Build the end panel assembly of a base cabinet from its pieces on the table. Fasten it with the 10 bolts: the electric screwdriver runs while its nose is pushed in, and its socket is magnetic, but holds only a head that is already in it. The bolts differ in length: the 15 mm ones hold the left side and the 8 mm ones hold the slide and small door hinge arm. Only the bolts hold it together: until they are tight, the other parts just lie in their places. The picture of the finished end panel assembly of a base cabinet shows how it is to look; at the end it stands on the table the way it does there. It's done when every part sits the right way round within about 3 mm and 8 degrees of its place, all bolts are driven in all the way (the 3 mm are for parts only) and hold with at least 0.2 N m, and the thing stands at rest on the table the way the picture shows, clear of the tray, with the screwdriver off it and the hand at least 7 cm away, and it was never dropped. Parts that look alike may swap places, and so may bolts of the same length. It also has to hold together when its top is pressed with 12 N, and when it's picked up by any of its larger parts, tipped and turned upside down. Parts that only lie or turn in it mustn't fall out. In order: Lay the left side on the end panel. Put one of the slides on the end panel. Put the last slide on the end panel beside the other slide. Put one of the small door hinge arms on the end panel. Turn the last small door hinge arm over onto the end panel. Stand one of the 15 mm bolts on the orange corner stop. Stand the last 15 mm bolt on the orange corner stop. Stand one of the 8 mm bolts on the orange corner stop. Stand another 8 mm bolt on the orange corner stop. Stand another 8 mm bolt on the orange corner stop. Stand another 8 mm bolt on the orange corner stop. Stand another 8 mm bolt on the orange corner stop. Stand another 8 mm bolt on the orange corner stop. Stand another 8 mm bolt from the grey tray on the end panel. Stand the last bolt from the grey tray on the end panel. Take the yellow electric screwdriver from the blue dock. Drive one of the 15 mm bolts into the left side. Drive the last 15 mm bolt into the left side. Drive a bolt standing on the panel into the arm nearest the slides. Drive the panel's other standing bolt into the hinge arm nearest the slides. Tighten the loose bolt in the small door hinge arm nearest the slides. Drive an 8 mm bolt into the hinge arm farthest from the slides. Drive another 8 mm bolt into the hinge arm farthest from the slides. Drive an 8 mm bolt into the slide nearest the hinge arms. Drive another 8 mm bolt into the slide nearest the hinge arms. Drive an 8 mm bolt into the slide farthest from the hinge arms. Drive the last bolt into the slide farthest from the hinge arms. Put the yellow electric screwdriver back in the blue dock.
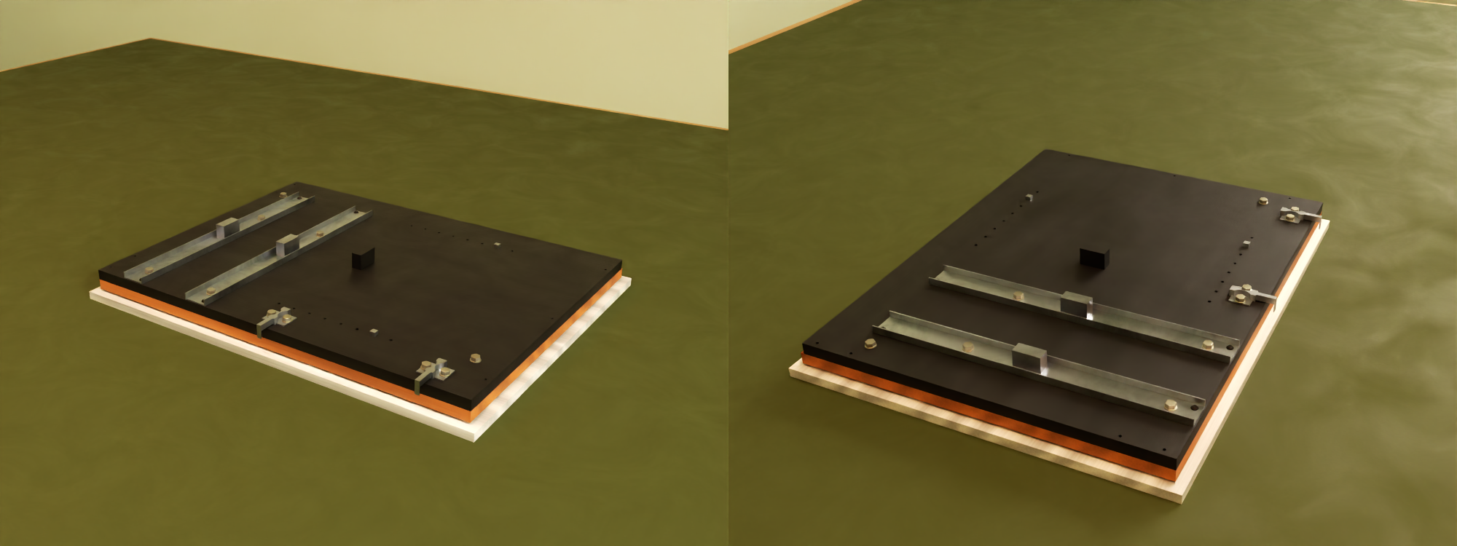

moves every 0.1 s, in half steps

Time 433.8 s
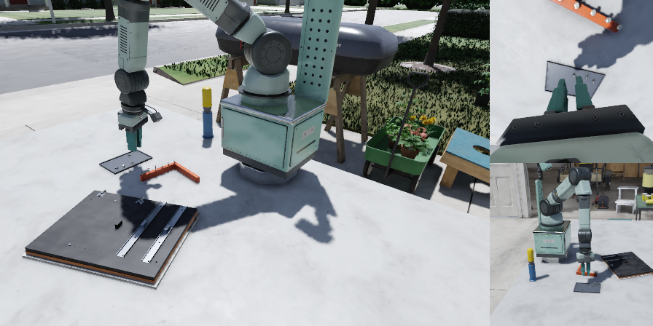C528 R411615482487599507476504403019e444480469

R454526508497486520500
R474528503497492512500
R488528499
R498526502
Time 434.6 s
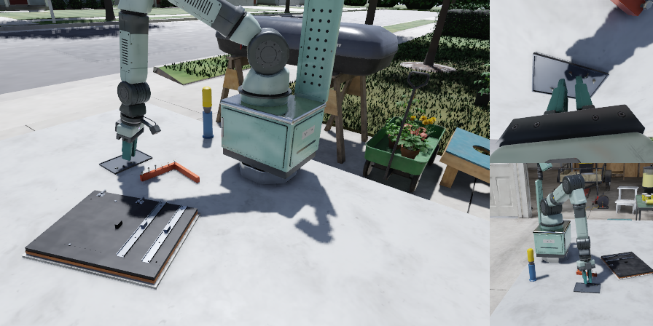C528 R404625483477597504483500401019e437488483

hold
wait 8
R500500500500500502497
R502504500502496510500
R502506500503492518500
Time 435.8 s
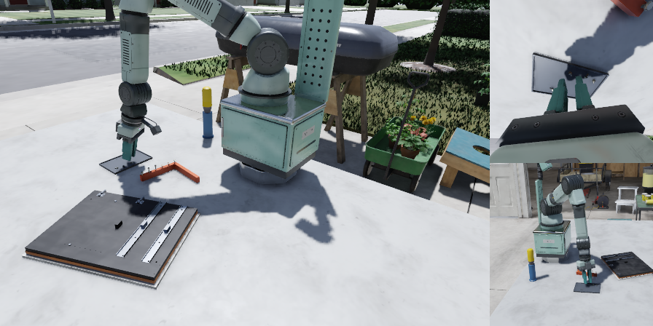C528 R404625482476597504483500401019e437489485

R500506500503490522496
R500506500503490524500
R500506498501490524500
R500506498501492524500
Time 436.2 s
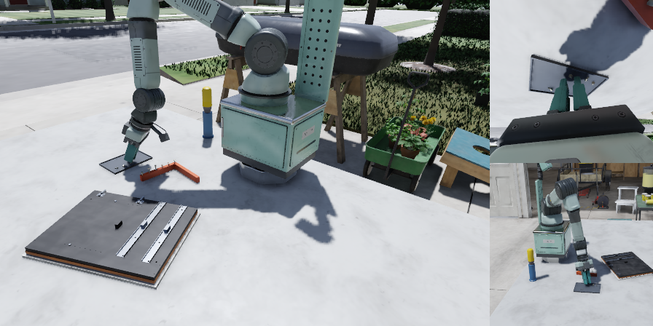C528 R404626482458590504492500400013e436493496

R502506498501492526500
R502504498501490524500
R502504498501494516500
R500504500500498506500
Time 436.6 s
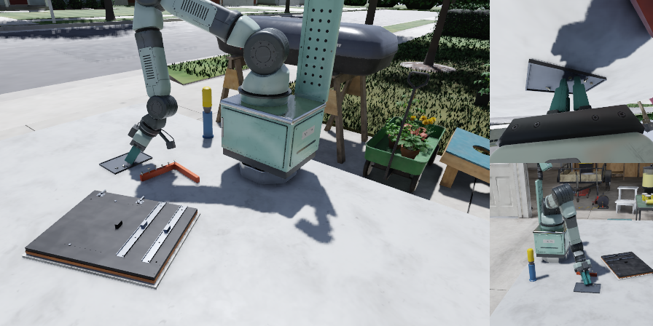C528 R405627482444583502497500400013e434500502

R500504500
R500504500
R500504500
R500498500
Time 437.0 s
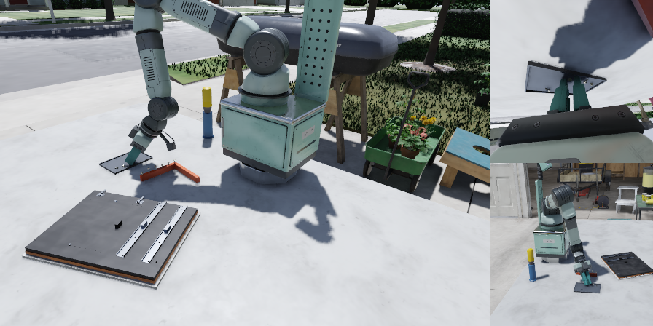C528 R404628482443582501497500400013e433501502

hold
R500500500
hold
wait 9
R502500500
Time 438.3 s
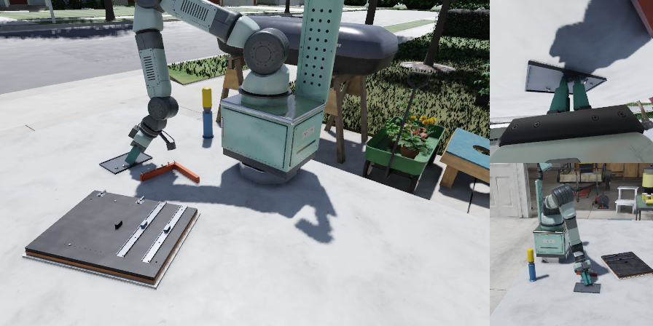C528 R404628482443582501497500400013e433501502

hold
R502500500500500500497
hold
R500500500500500500497
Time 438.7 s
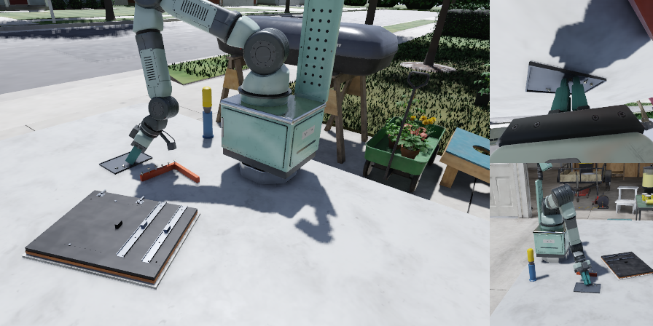C528 R405628482443582501497500400007e433501502

hold
R500500500500500500497
hold
hold
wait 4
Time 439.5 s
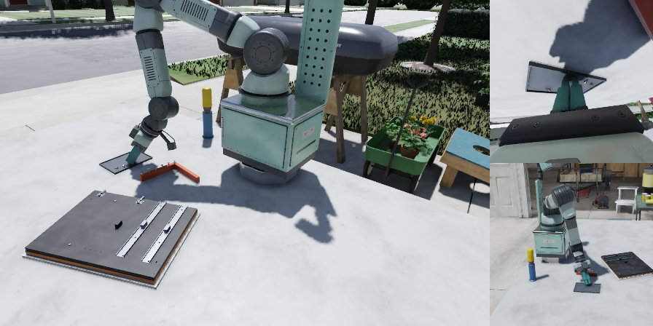C528 R405628482443582501497500400006e433501502

Re495488440
hold
hold
hold
hold
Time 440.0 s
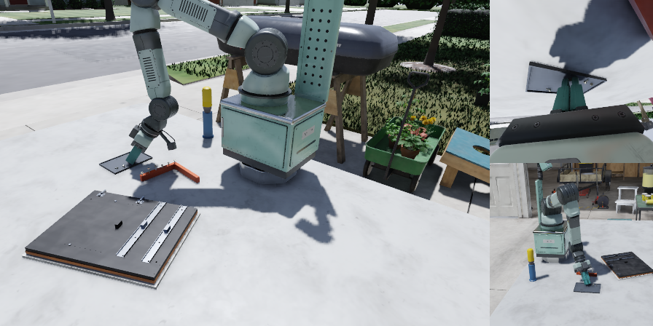C528 R405628482443582501497500400006e433499495

R500496500
R500488500
R500474498
R504460496500498496500
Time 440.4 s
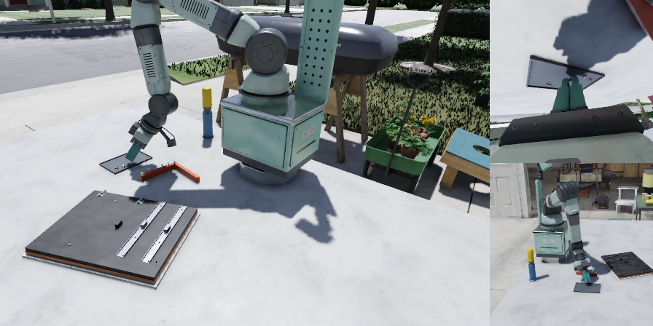C528 R405624482443582501498500400006e434496494

R514452495498496490500
R528452489497492478500
R547458484496486464500
R565470481498480452500
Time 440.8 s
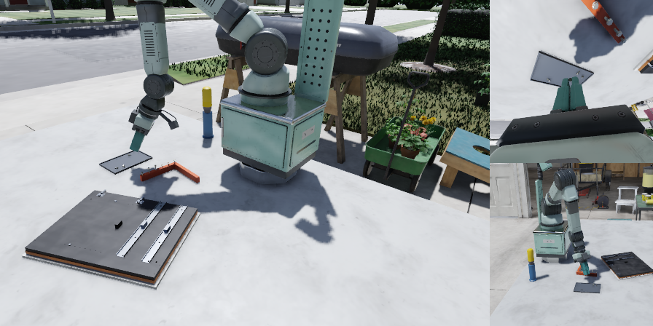C528 R413614479461592496505497400006e443482493

R579482479501474442500
R581490478505468438500
R577496479509466438500
R571500479513462438507
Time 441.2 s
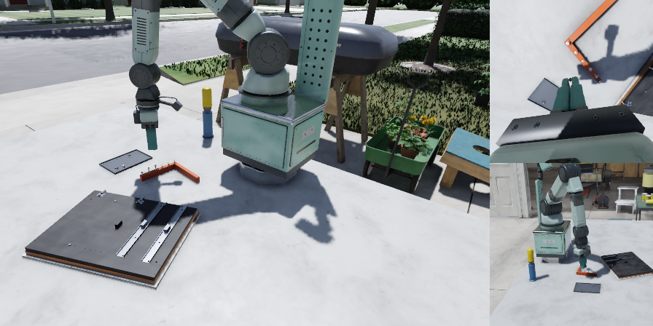C528 R429612475505600496526495404006e448474482

R565504483519460441500
R559508489526458445500
R552510490530456453500
R546512490534456459500
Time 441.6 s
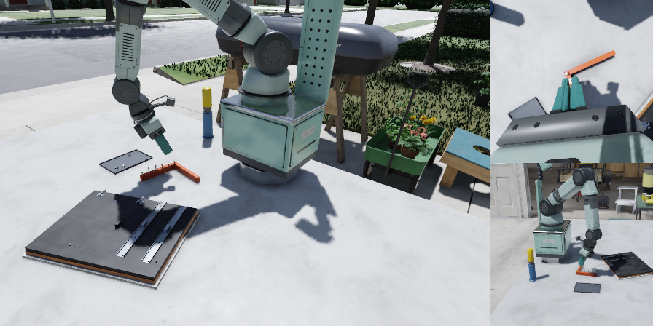C528 R441613472539589521554497416006e444482462

R538514492531460467500
R526518493525470475500
R516524495519480485500
R510528496510490494507
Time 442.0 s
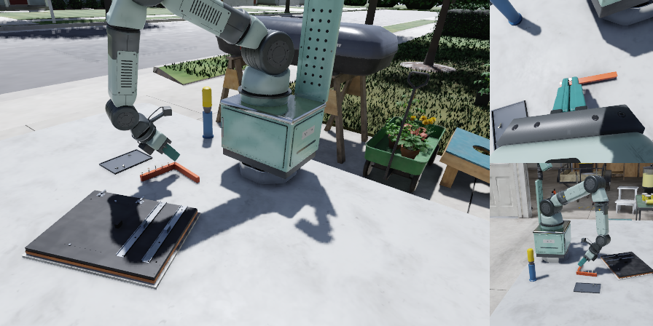C528 R447618471546577545569500428006e444494445

R506530498502496498500
R502530500
R502526502
R500516504
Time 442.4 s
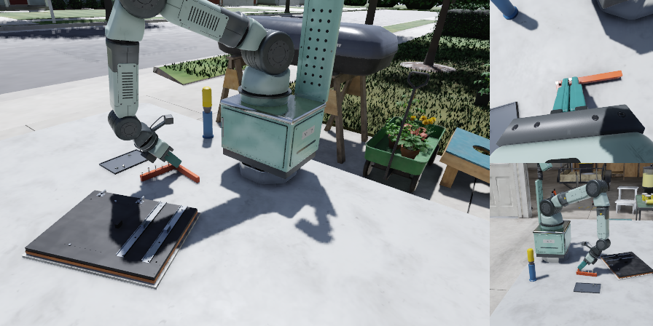C528 R447623471546576545570500428006e442500442

R498510502
hold
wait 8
R500502500500498500500
R502504500
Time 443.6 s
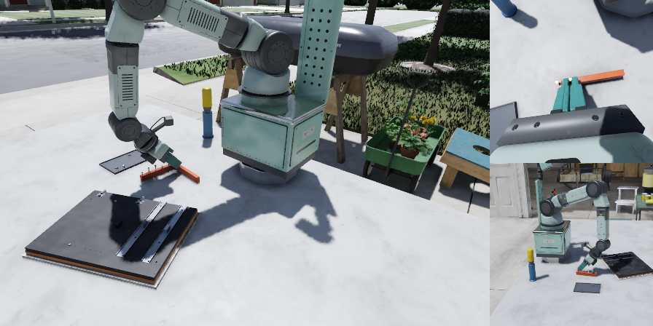C528 R447624471546577545570500429006e441501442

R502504500
R500504500
R500500500
hold
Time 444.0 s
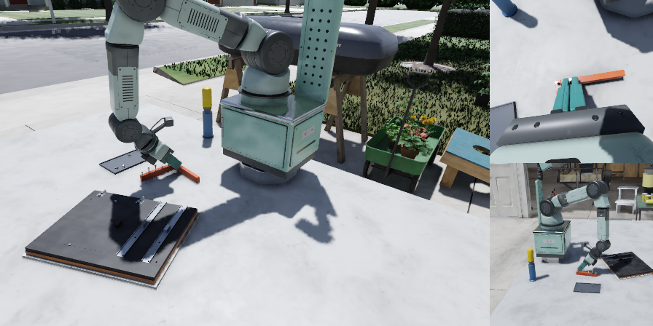C528 R447625471546576546570500429006e441501442

hold
hold
hold
hold
hold
hold
R500502500
hold
R500500500
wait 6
R498500498
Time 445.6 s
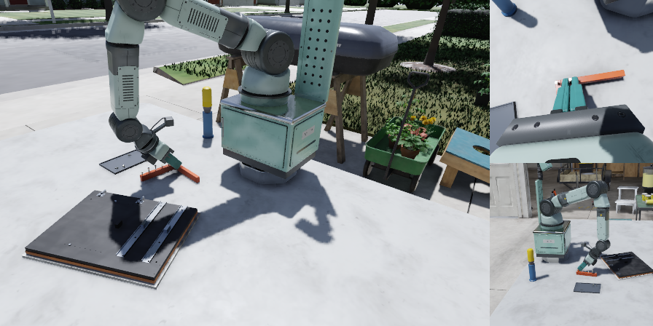C528 R447625471546576545570500429006e441501442

R496502496
R496504498
R500500500
hold
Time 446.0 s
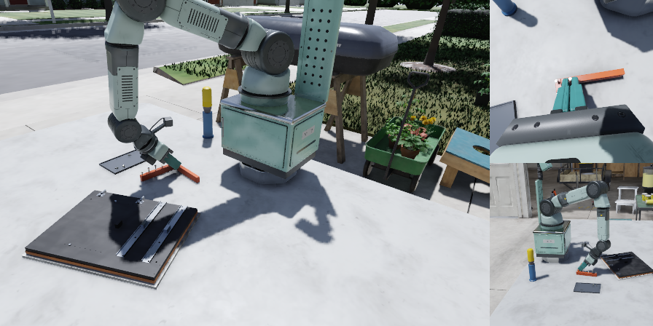C528 R447625471546576545570500429006e441501442

hold
hold
hold
hold
hold
hold
R500502500
hold
R500500500
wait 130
R500500500500500500514
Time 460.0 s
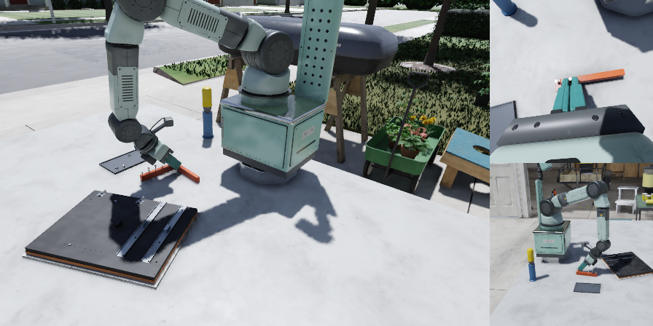C528 R447625471546576545570500429006e441501442

R500500500500500500508
hold
hold
R500500500500500500497
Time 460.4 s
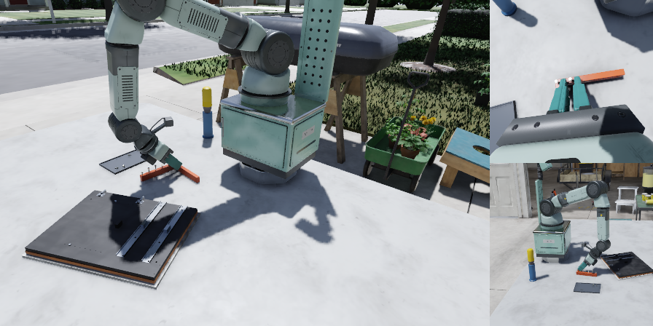C528 R447625471546576545570500429014e441501442

hold
hold
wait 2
R500500500500500500497
hold
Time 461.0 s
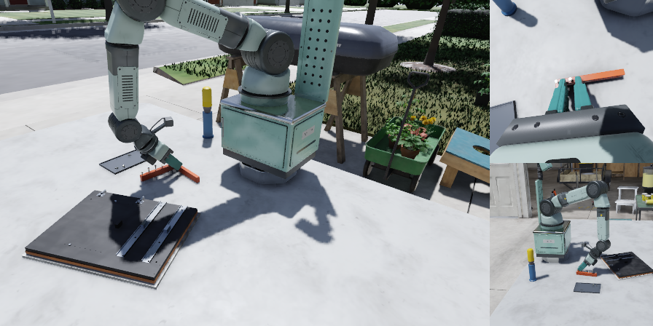C528 R447625471546576545570500429016e441501442

hold
hold
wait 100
R500498500
R500496500
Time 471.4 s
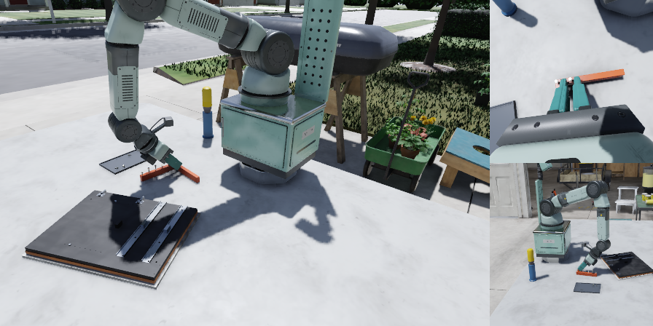C528 R447625471546576545570500429013e441501442

R500490500
R500482500
R496474500500502502500
R488464499498504506500
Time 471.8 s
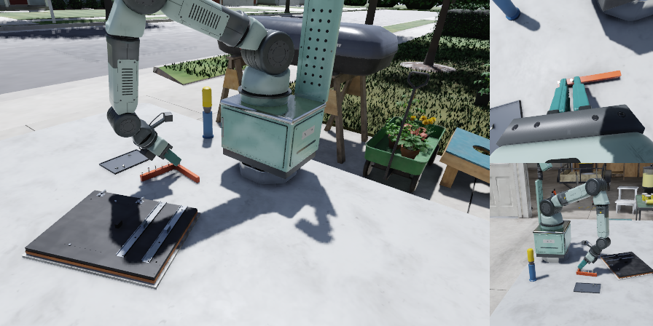C528 R446620471545577545570501428013e442498443

R478460499497510512500
R462462500495518522500
R448472502495526532506
R438482503494532540500
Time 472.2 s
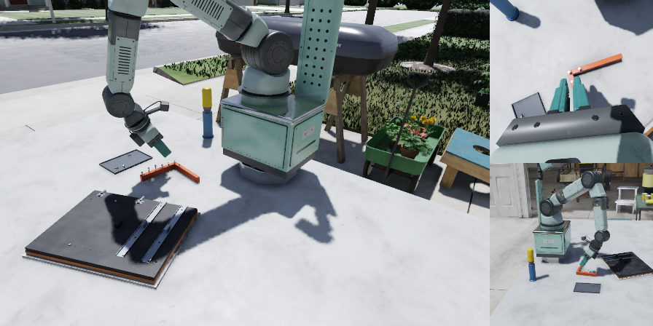C528 R439614471538585537560508420013e446488447

R430488503494538546500
R426494503492542546500
R418496504490546548500
R412502508488548548500
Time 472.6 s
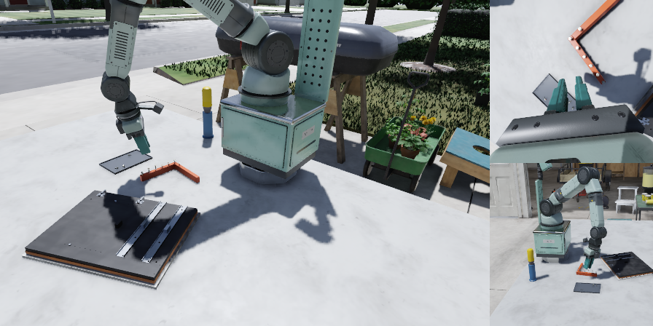C528 R421612472513597522522519404019e448482452

R410506508486548547500
R408514504482548545500
R414520500482544539500
R424524501485538533500
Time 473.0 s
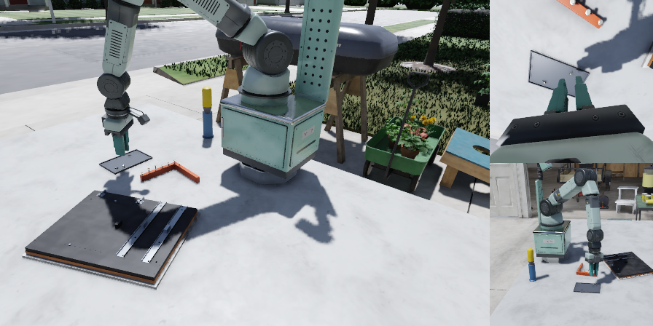C528 R401615473488599511484508402019e444483460

R444528500487528525500
R464532502491516518500
R480532503496508510500
R492528500
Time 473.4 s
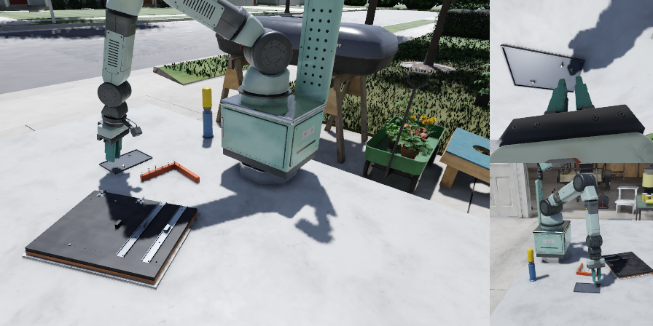C528 R394622473478597507472501404019e439489464

R500524498
R502516496
R502510498
hold
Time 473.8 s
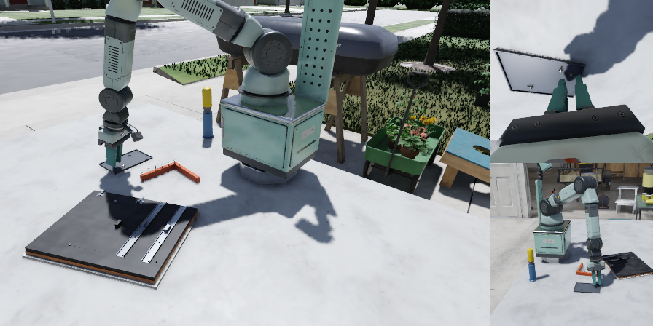C528 R395625473478597507472501404019e437492465

hold
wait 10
R500500500500500500497
hold
R500500500500500500497
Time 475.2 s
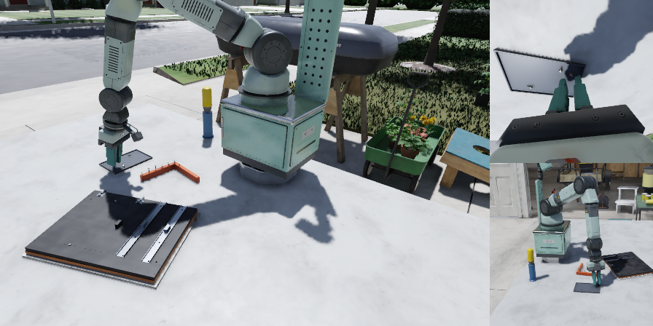C528 R395625473478597507472501404013e437492465

hold
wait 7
R500502498502498506500
R500504498503496516500
R500506498505494522500
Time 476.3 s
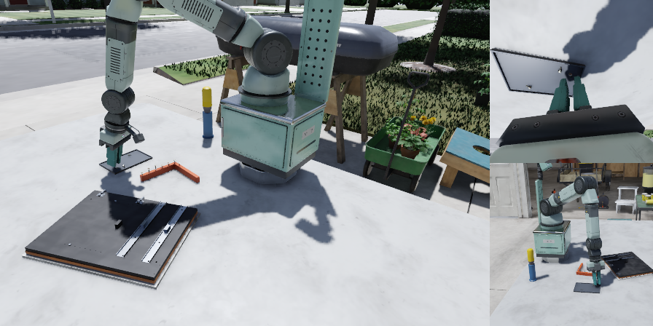C528 R395625473474596508473501404013e437492464

R500506500505492524500
R500506498505492524500
R500504500505492524500
R502504498505492524500
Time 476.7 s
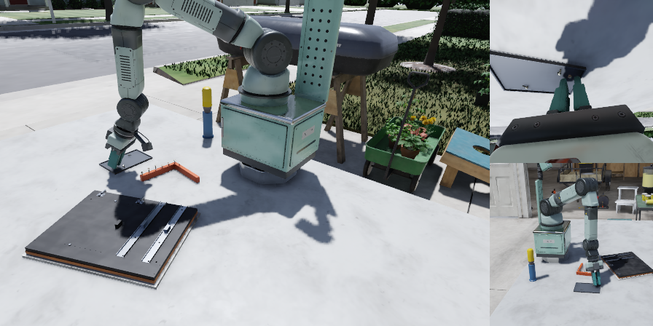C528 R395627472455589509479500402013e436494463

R502504498505492524500
R500504498503494518500
R500498502498504490500
hold
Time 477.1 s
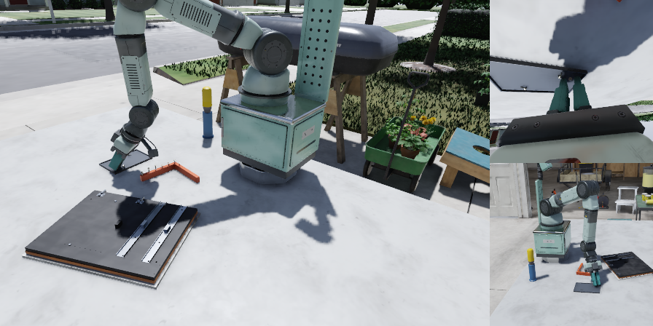C528 R395627472448585510482500402013e435497462

R498496500498502494500
hold
hold
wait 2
R500502500
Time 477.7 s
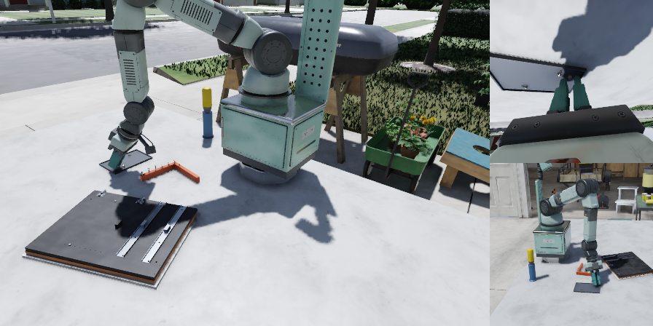C528 R395627472451586509481500402013e436496462

hold
R500504500
R500504500
R500504500
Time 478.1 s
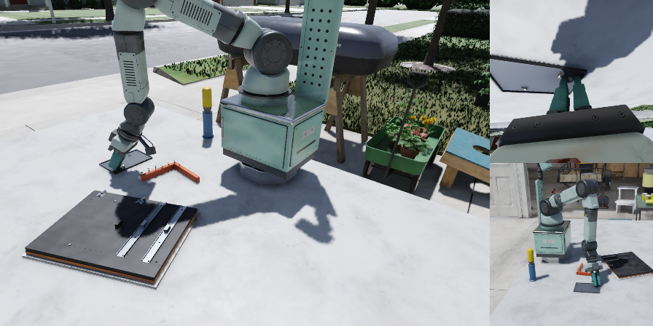C528 R395628472451587509481500402013e436496462

R500504500
R500504500
hold
R500500500
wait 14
R498500500
hold
R498500500500500500497
hold
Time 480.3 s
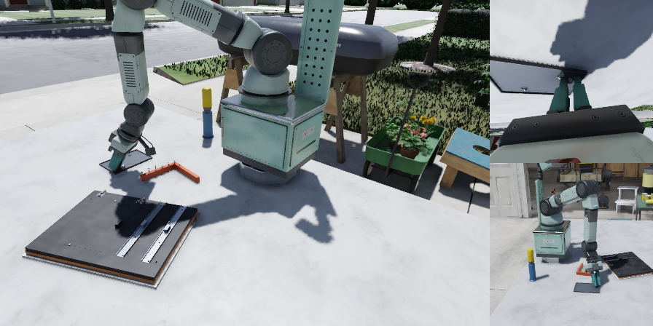C528 R395628472451587509481500402013e435497462

hold
R500500500500500500497
hold
R500500500500500500497
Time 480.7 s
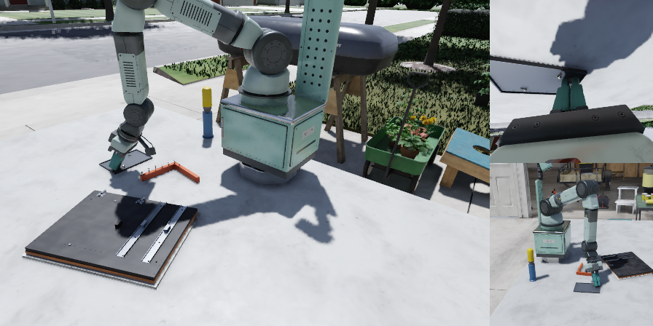C528 R395628472451587509481500402007e435497462

hold
hold
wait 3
Re502502492
hold
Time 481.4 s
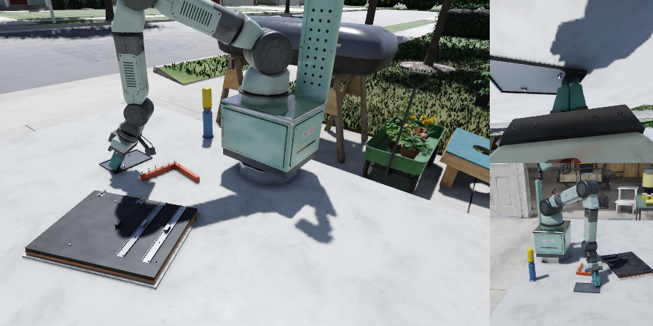C528 R395628472451587510481500402006e435497461

hold
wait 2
R500498500
R500492500
R500482502
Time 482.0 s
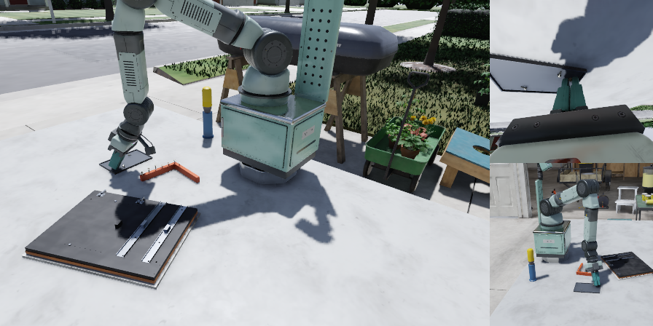C528 R395627472451586509481500402006e436496461

R504466502500498498500
R512454501500496494500
R526448495499492486500
R546448492497488476500
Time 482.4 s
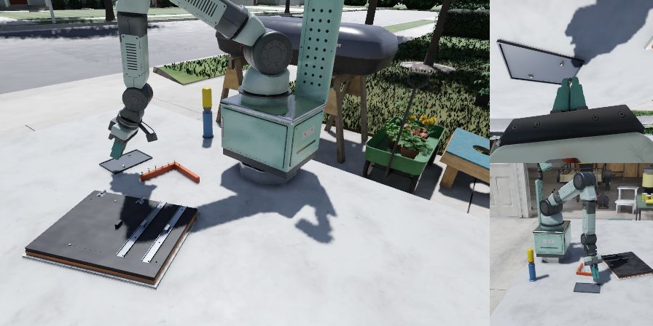C528 R399617472457590507485500401006e441487463

R568458493498480464500
R586470492500472454500
R594482492504466448500
R596492492506462444500
